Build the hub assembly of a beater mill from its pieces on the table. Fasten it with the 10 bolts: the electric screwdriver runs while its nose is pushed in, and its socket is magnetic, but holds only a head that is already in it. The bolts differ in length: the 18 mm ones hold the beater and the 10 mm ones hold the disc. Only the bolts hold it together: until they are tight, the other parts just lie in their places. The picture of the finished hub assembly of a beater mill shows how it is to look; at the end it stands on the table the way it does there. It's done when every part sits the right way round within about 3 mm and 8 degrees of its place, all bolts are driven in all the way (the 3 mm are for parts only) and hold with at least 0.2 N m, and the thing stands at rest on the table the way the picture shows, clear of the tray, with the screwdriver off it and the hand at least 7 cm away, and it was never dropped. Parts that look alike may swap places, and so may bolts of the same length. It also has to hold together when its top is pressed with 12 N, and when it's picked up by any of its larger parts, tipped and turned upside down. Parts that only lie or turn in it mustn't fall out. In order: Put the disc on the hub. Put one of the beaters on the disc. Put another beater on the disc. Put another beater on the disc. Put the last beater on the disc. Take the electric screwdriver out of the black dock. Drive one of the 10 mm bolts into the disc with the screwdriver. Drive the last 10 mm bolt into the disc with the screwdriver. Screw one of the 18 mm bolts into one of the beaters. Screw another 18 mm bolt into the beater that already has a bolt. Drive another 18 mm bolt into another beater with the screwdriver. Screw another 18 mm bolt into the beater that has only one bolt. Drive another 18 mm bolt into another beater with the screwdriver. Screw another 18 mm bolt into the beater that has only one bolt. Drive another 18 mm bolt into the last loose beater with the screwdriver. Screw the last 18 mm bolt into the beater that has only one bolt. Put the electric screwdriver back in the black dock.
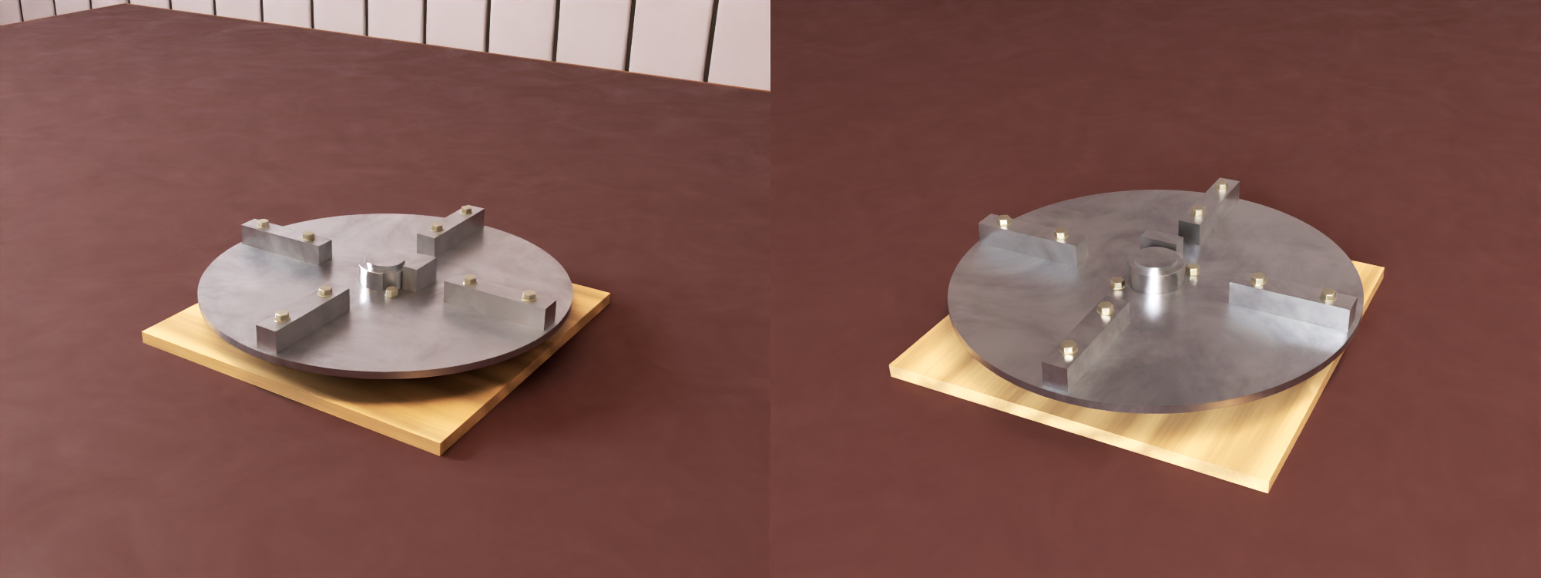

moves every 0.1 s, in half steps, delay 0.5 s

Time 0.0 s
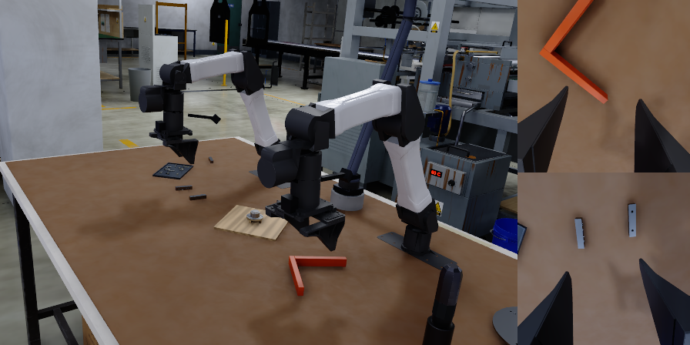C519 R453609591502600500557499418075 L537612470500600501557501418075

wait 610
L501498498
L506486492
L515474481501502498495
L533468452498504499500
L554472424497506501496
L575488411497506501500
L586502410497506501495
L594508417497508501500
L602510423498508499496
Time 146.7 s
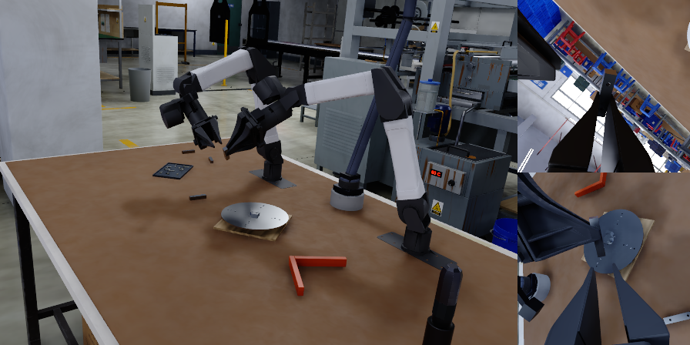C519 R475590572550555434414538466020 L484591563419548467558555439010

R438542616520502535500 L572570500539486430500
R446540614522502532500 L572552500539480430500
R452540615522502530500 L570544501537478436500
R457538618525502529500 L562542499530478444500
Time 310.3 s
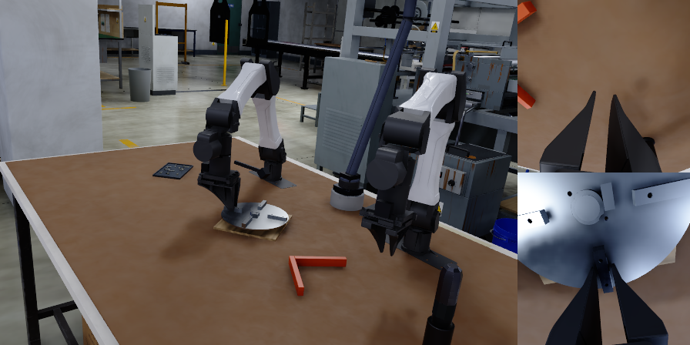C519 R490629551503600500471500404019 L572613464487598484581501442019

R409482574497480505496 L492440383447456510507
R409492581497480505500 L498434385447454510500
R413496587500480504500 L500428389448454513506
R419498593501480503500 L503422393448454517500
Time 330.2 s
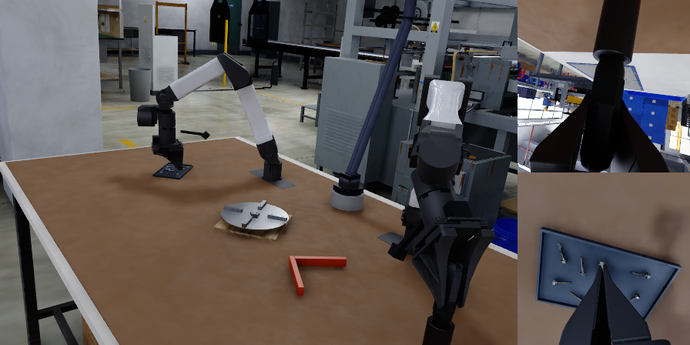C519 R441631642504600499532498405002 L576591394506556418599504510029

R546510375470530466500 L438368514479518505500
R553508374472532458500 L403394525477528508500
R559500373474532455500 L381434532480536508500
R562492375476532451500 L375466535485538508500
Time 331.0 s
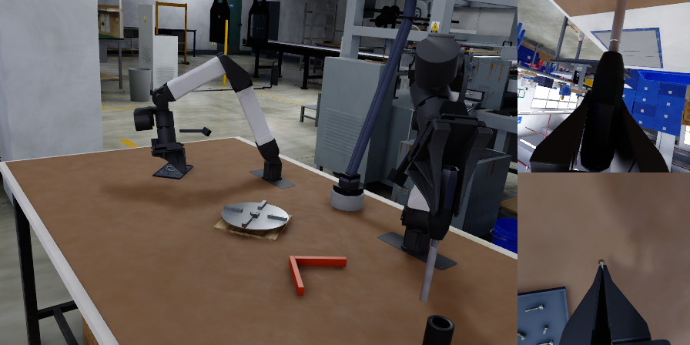C519 R452626605524590463495463407002 L562558399493550414600506495029

R565464392491532423500 L391436573475540516500
R564454398493530424500 L393438577475540516500
R557440415495524434500 L397442583477540517500
R548436435496518448500 L398444589480540516500
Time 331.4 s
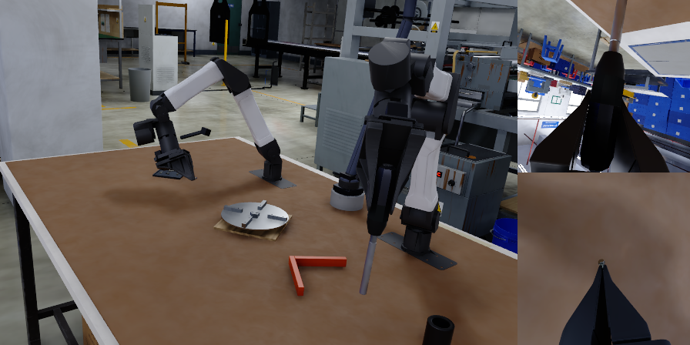C519 R461622585540574446466457416002 L541561407473550418596507472029

R538446459499510468500 L400444594479540518500
R529458479 L403442598479540518500
R519468490 L409438603480540521500
L416434607480540521500
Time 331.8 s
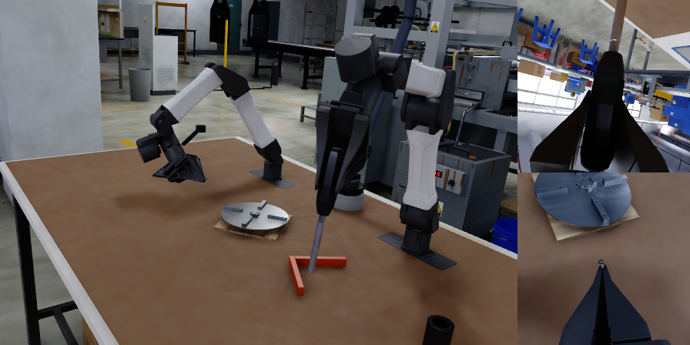C519 R471614568555551434438472427002 L524558420452544424587508451029

L424432613481540524500
L432434615481540524500
L435440617482540525500
L440444617482540525500
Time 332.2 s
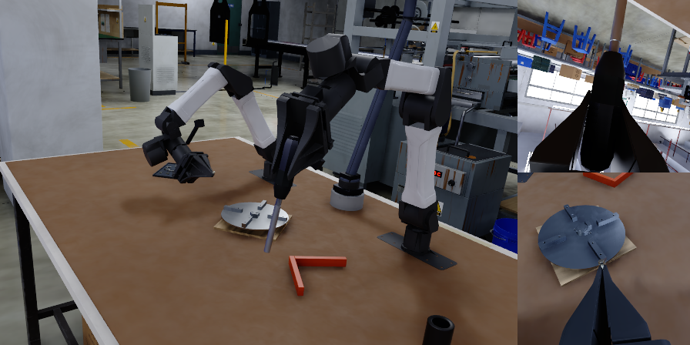C519 R475608563558543431431481430002 L508558437435540435573508432029

L448444619484540526500
L453444622484542526500
L461442624485542528500
L466442627485542528500
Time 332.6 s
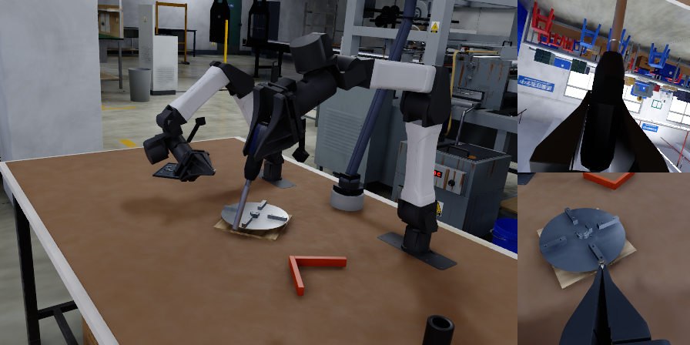C519 R475608562558543431431481430002 L496557456420534450555508417029

L471440630487540529500
L479438634487540529500
L487436636488540530500
L494436635488542530500
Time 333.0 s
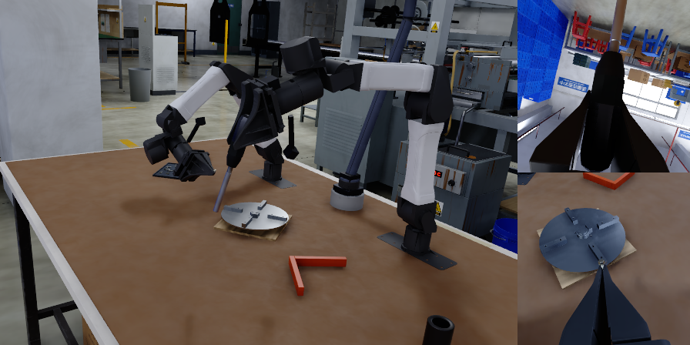C519 R475608562558543431431481430002 L488557477409529469534507406029

L500438636490542531500
L504440636492542532500
L513442636492542532500
L521442636494542533500
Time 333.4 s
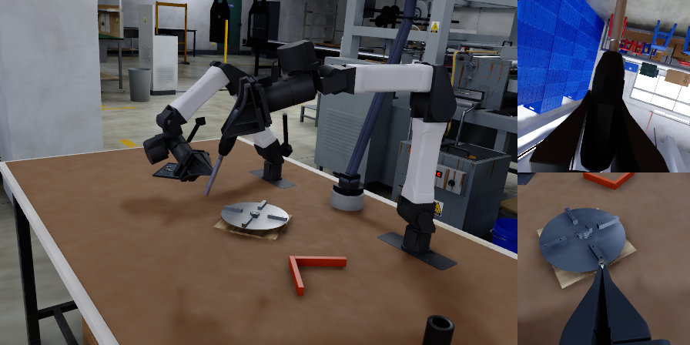C519 R475608562558543431431481430002 L485557499403523490511504401029

L529442636494540533500
L538440633496540534500
L546438631497542535500
L542444620498540533500
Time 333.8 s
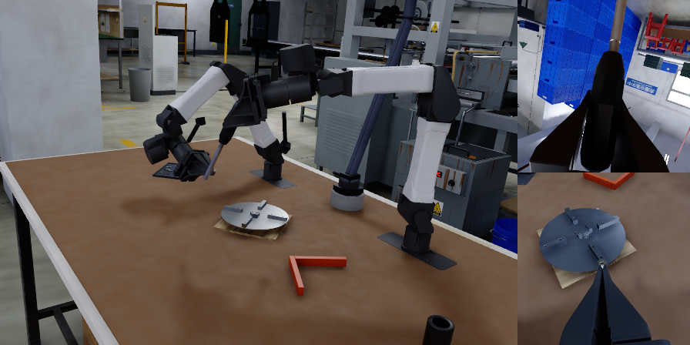C519 R475608562558543431431481430002 L485556521402517513487501401029

L526462600500532530500
L508480574500522525500
L498482546502514522500
L489478528
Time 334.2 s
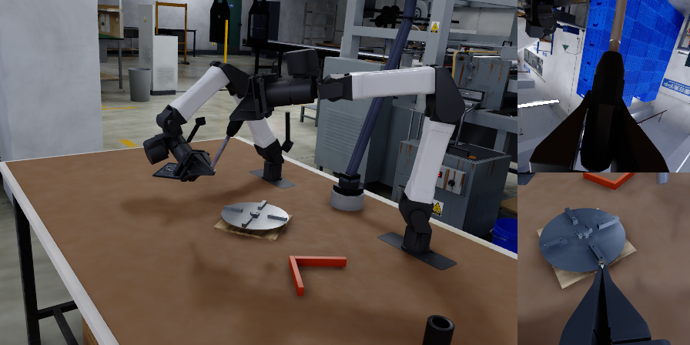C519 R475608562558543431431481430002 L490557543407511534465497406029

hold
hold
L496462507
hold
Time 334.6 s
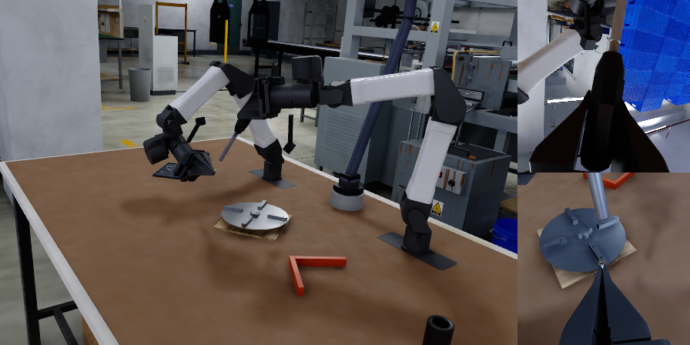C519 R475608562558543431431481430002 L494560557412507548452494412029

hold
hold
hold
hold
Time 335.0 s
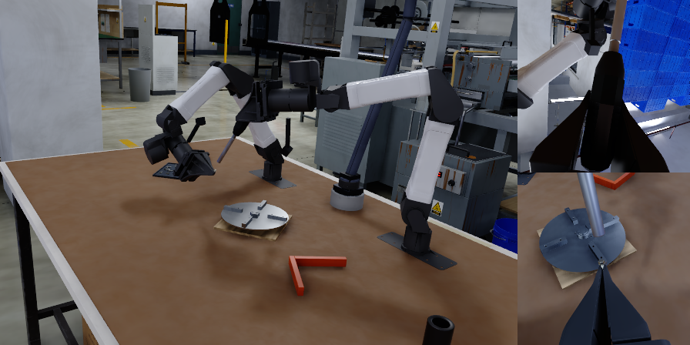C519 R475608562558543431431481430002 L493561558413507548451494413029

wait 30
R504488497496500498500
R503478495494500499500
R505468491490498502500
R503462490
R503460490490498502500
R504464493
R506468494492498502500
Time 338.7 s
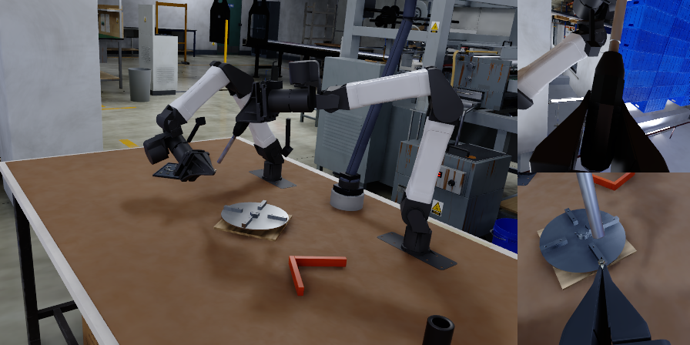C519 R476607562559543431431481430002 L493561558413507548451494413029

hold
hold
hold
hold
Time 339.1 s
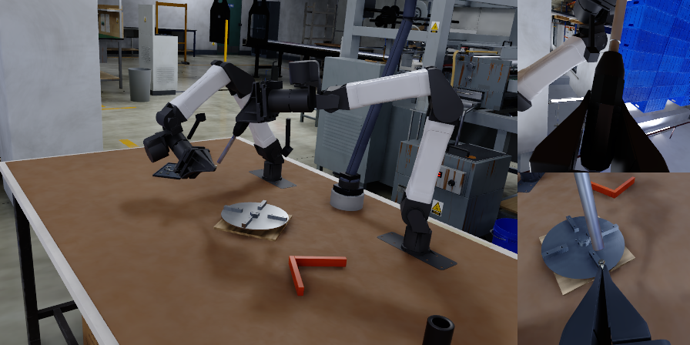C519 R476603561559540430432480430002 L493561558413507548451494413029

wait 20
R505482496496500500500
R507482495496500495500
R508482493495500493500 L495462504503502515500
R506482492495500493500 L497466501502500513500
R505484491495500493500 L499468502
hold
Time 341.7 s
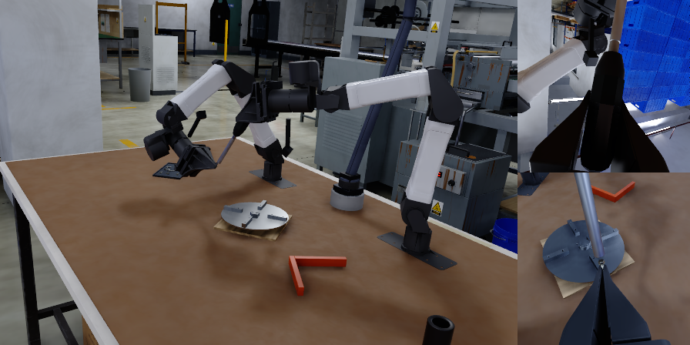C519 R477602561560540430432479430002 L493561558413507548451494413029

R508484493494500494500 L498462504504502514500
R511482492493500496500 L498456504505502516500
R514484491 L501450507504504518500
R514486491495500497500 L501446507506504519500
L501444507
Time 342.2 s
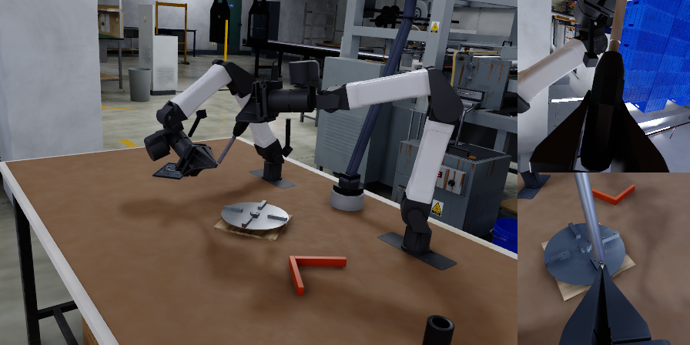C519 R477601561560538430432480430002 L493561558413507548452494413029

hold
R514484496501500503500 L501446507
R515484497509500509500 L500450509507504517500
R515480497513502514500 L499464506504504514500
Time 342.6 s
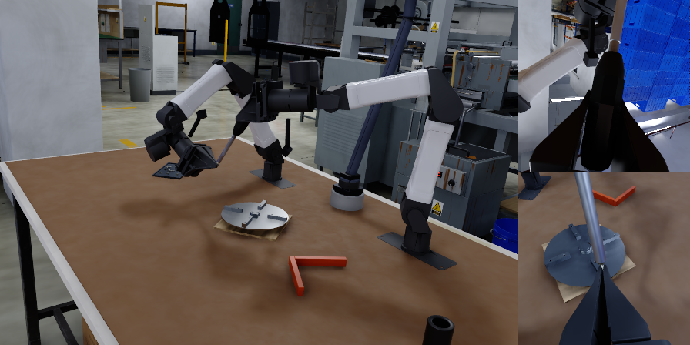C519 R477601560561537430432479430002 L493561558413507548451494413029

R515474497512502516500 L501478503502502508500
R515472497 L500482504503502506500
R516472495501500503500
hold
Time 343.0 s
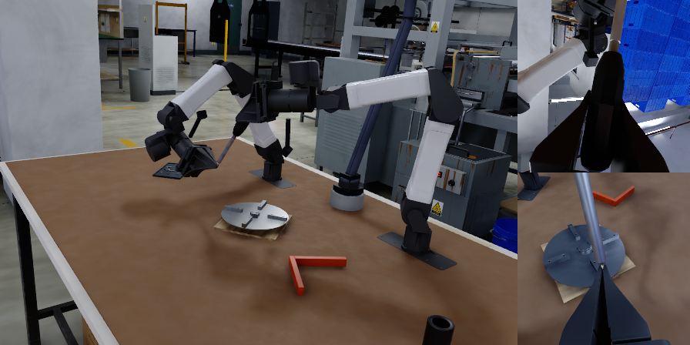C519 R478602560560539430431479430002 L493561558413507548451494413029

hold
hold
hold
hold
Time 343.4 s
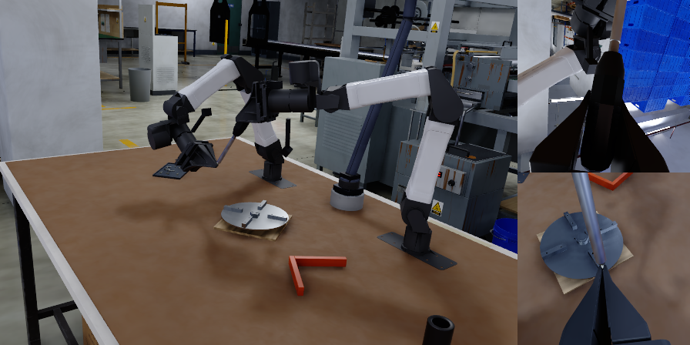C519 R478601561554551433432479429002 L493561557413507548452494413029

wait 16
R517468493492500494500 L500490504503502504500
R520454488487500491500 L500518504498502495500
R525436484482500488500 L501550503496500482500
R533418481476498485500 L504584502494500472500
R538404480472498480500 L505608503492502464500
R539402478 L507608504
R536408479474500481500 L506592506495502470500
R523438487482500488500 L498546504499502486500
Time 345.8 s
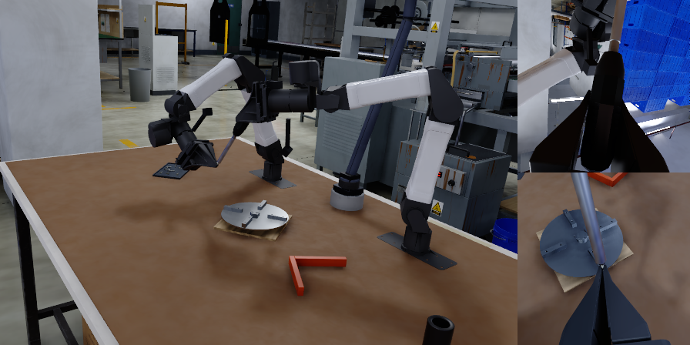C519 R478601561554552433432480429002 L493562558413507548451495413029

R514466496489500492500 L495506502500502500500
R512476499492500494500 L494486503502502505500
R509480500494500494500 L494474503502502508500
R509482500 L495472504
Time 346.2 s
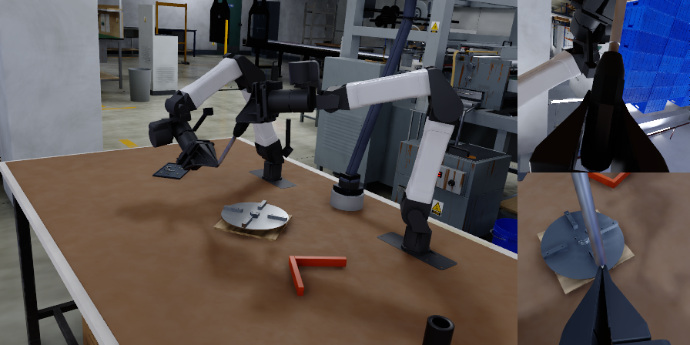C519 R479600560554551434433479429001 L493562558413508548451495413029

L495472504504502509500
hold
hold
hold
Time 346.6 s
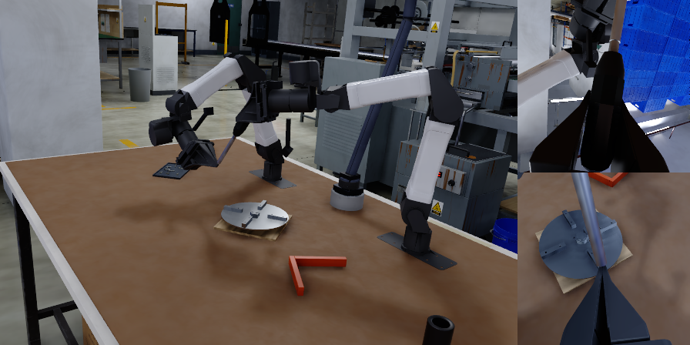C519 R478601560553553434433479429000 L493561557412507548452494413029

hold
hold
hold
hold
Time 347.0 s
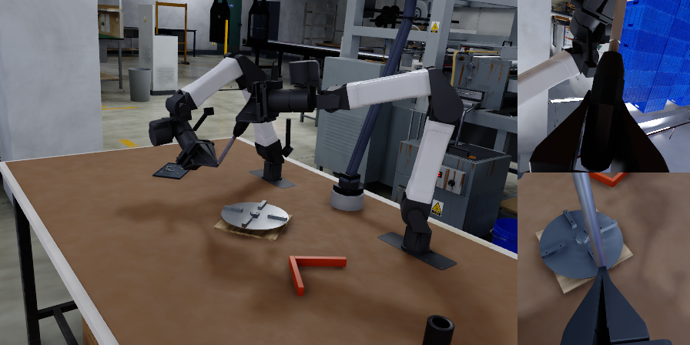C519 R478601560553553434433479429000 L493561557412507548452495413029

hold
hold
hold
hold
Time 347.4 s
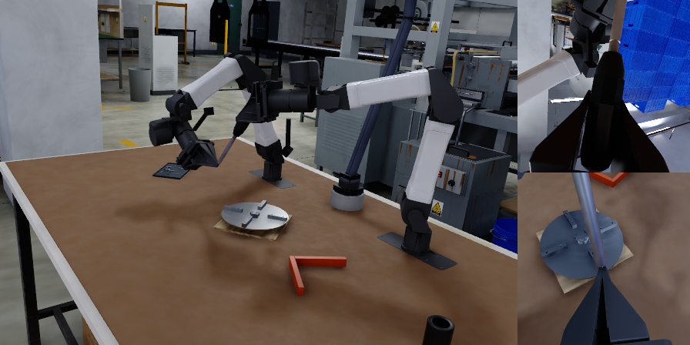C519 R478601560553552434433479429000 L493561557413507548452495413029

hold
hold
hold
hold
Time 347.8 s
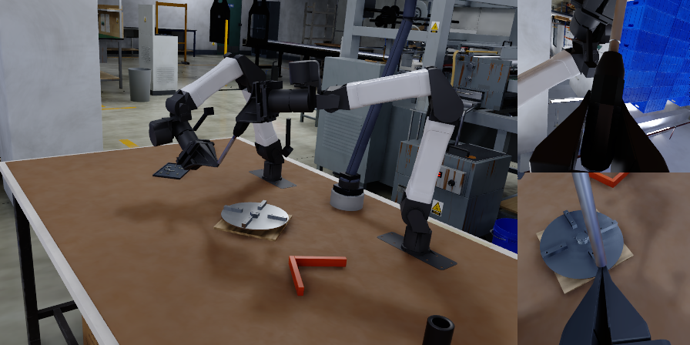C519 R478601560553552434433479429002 L493561557413507548452495413029

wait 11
R505486498495500497514 L494464503502500513500
R501494498496500500509 L495448502504500518500
R493500505499500502500 L494440499505500521500
R480504516 L495438502
R467504528502500501500
R460502533
R468500530
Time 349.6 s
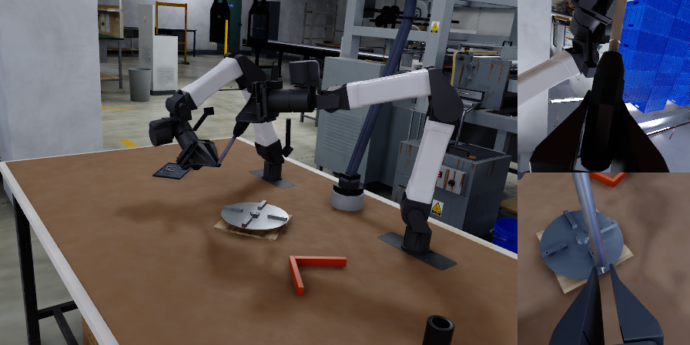C519 R478601560553553434433479429011 L493561557412507548452494413029

hold
hold
hold
hold
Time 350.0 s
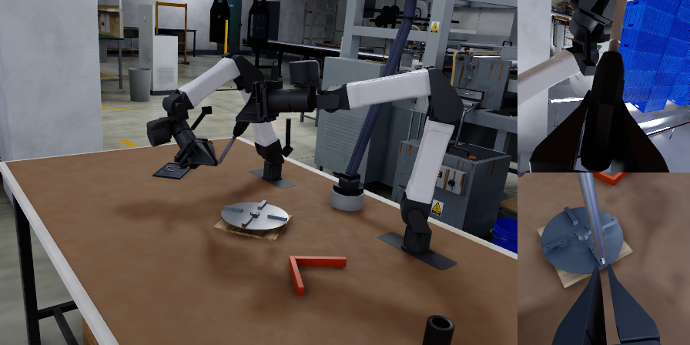C519 R474601564553553434433478429011 L493561557412507548452494413029

hold
R494506503
hold
hold
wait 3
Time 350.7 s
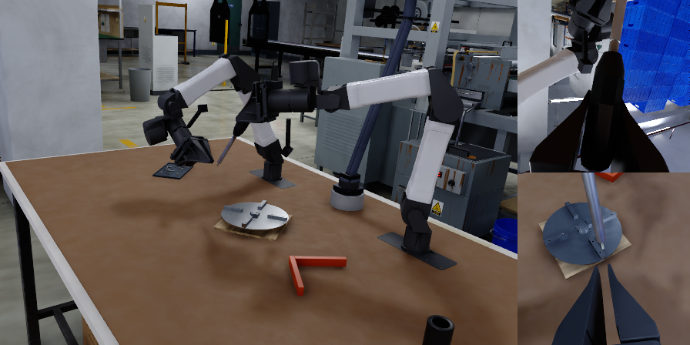C519 R473601566553553433433478429011 L493561557412507548452494413029

hold
hold
hold
hold
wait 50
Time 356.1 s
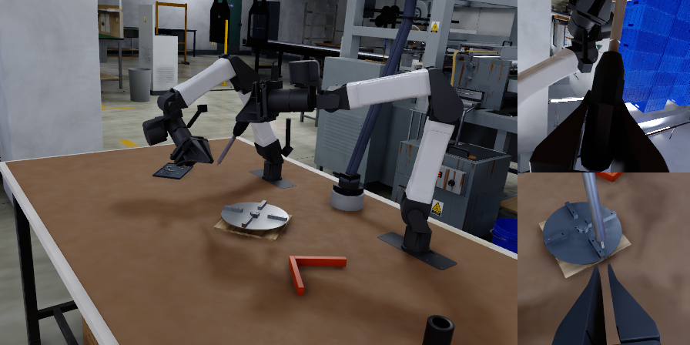C519 R473601566553553433433478429011 L493561557412507548452494413028

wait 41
R494506503 L495440502506500519500
R486508513503500504500 L492442502504498509500
R475514525505500507500 L485446499504494497500
R456530544513500518500 L472470497499486477500
R436546561522500530500 L464500492495478459500
R423556577529500536500 L470528488488474446500
R416558585533500536500 L483542484484472441500
R419558588534500534500 L495542475483474450500
R422556592535502532503 L499536468486478463500
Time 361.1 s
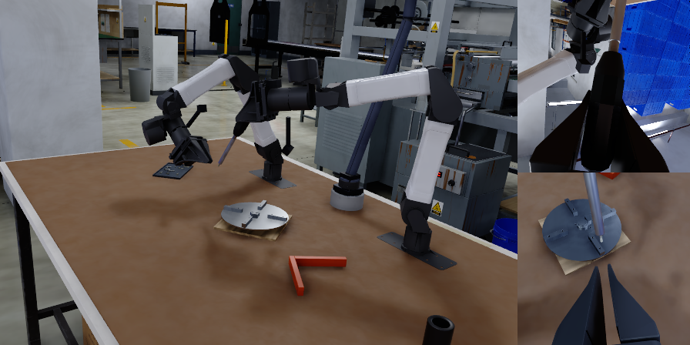C519 R470602569551555434433477429011 L492561557412514546453497412028

R425550598536502530500 L499520472490486481500
R425542603536502530496 L496506482495494497500
R427536604537504529500 L490492488
R429530607536504526500 L485490490501498512500
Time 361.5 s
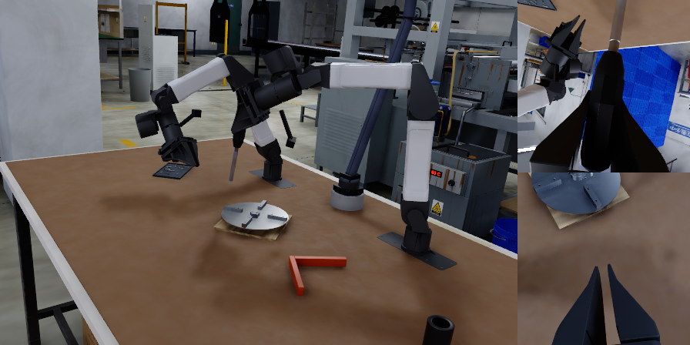C519 R459610581539574445438477425011 L489573554419551530467503406028

R432528611538504522500 L487490491
R433528616539504521500
R440526617538506518500
R448526615536506517500
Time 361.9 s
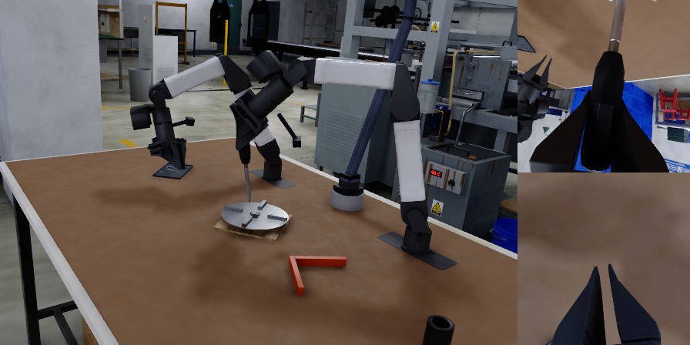C519 R447618598524589462441482422009 L491581549428566520474501403028

R462538600532506512500
R476552583528504508500
R490556553
R502550530510502498500
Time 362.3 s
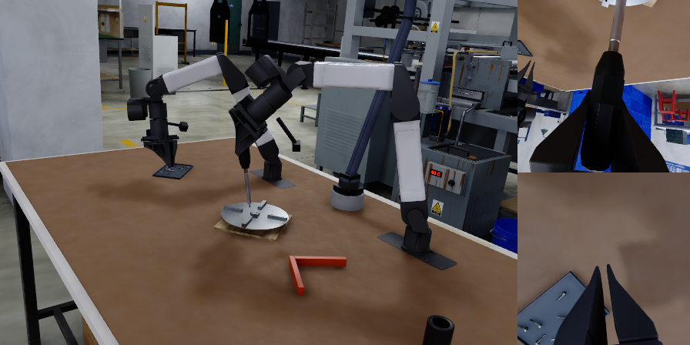C519 R436622616510598482440492420009 L491584548428567519475501403028

R504536514
hold
hold
hold
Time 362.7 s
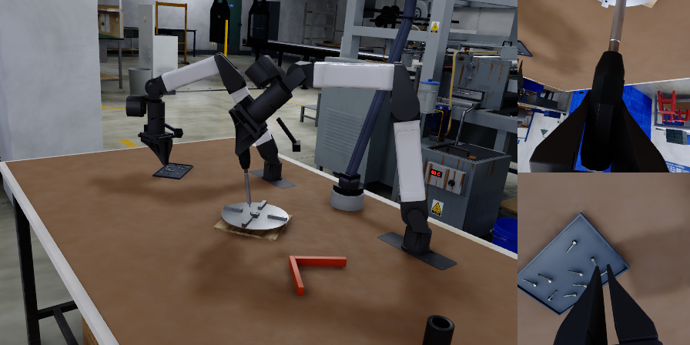C519 R430627632502600500438501422009 L491584548429567519475501403028

hold
hold
hold
hold
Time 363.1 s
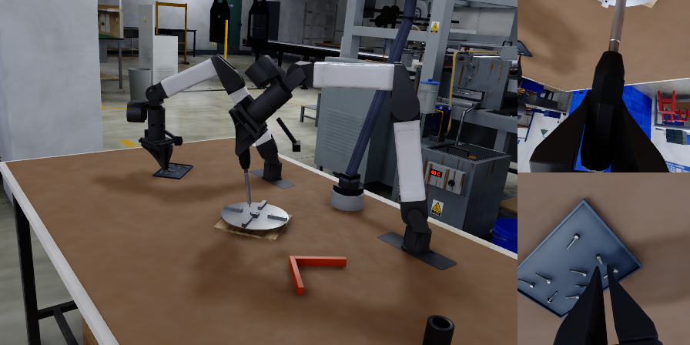C519 R430631634502600502438503422009 L491584548429567519475501403028

hold
hold
hold
hold
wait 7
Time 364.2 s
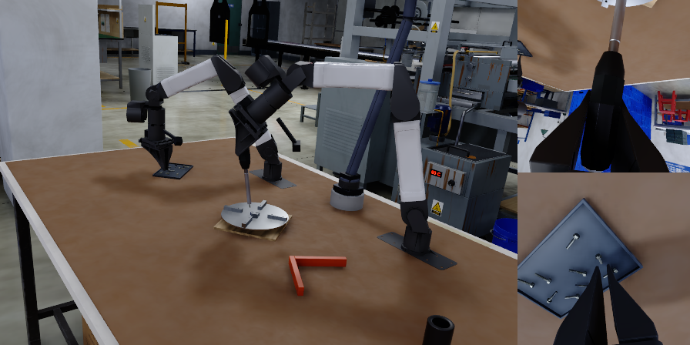C519 R430631634502600502438503422009 L491584548429567519475501403028

hold
hold
hold
hold
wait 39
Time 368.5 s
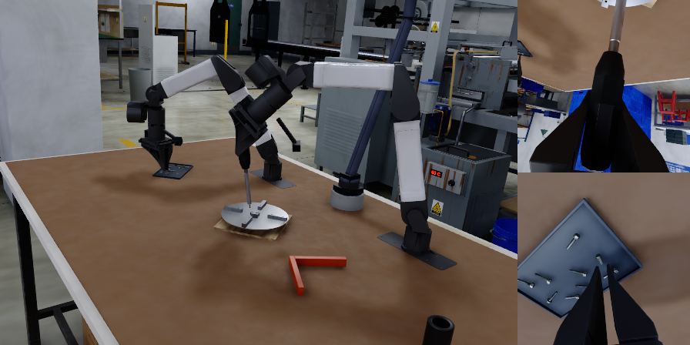C519 R430631634502600502437503422009 L491584548429567519475501403028

hold
hold
hold
hold
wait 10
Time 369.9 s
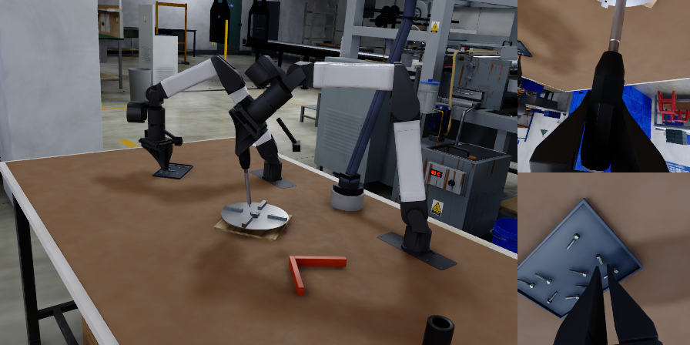C519 R430631634502600502437503422009 L491584548429567519475501403028

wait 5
R503510504502498496500 L485470499
R499512497499488497500 L483484498502500513500
R497512494496478500500 L483498498502500508500
R498514495496476500500 L483502498
R500516496496480498500 L482500500502502508500
R505520496497486496500 L482498500
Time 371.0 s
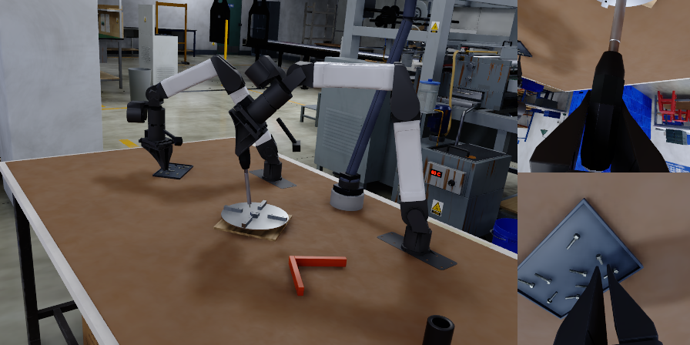C519 R430632634502600502438503422009 L491584548429567519475501403028

R503520495 L482496500
R504520493
R506520492 L484488500
hold
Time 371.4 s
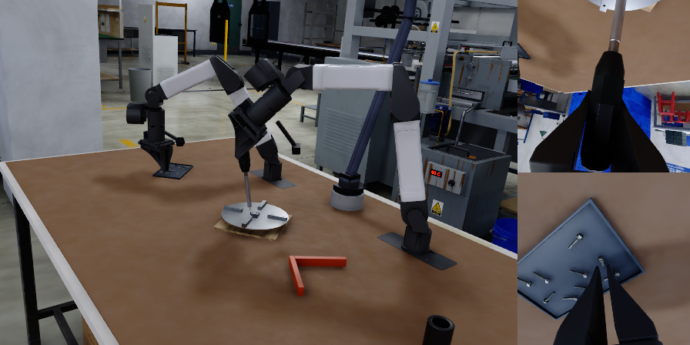C519 R430633634502600501446502416009 L491587548429568519475501403028

hold
R507514495
hold
hold
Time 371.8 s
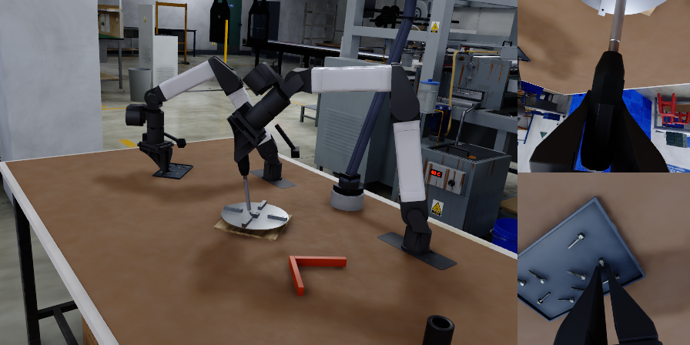C519 R430634634502600501449502414009 L491589548429568520475502403028

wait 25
R507516495
R508520493 L484482500
L481484501502502510500
hold
L483484502
L483482502
L483484502
L484486500
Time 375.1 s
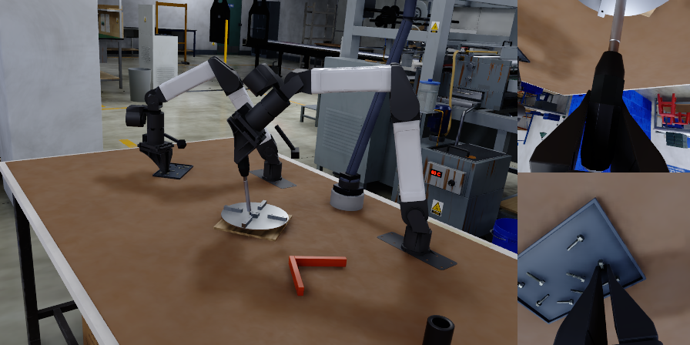C519 R430635634502600501449502414009 L491589547430568520475502403028

L484488500
hold
hold
L484484500
hold
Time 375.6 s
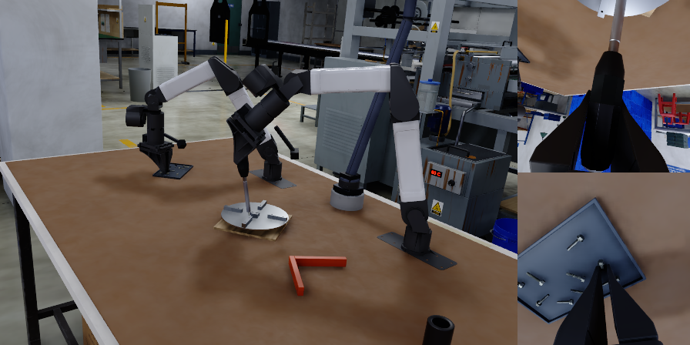C519 R430635634502600501449502414009 L490590548430568520474501403028

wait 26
R508520493497498496491
L490476502500500516500
L501468503503498524500
L509460496503498533500
L512456490503498538500
R511520497501498494500 L512456490503498538500
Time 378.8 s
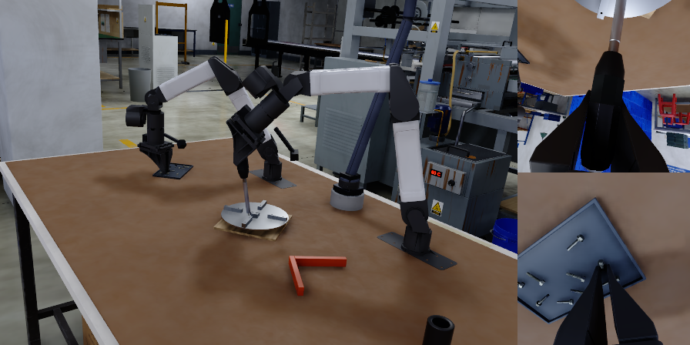C519 R430635634502600501449502414009 L490590547430568520474501403028

L511458492504498536500
L506462494
R510520498 L500470496502498522500
L496476498501498514500
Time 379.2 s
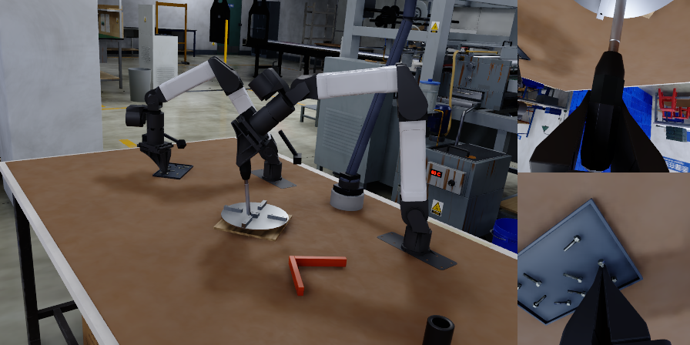C519 R430635633502600499449500414000 L494590547424562520475500403028

L496482500502498510500
L496484500
hold
hold
